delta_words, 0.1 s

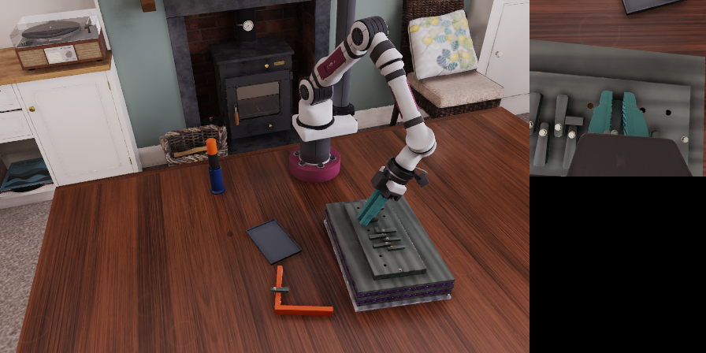R 215 744 821, -47 88 -6, -13 0 99, 11. Camera 1604, -3 59 81, 100 5 0

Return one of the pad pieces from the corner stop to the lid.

R open 15
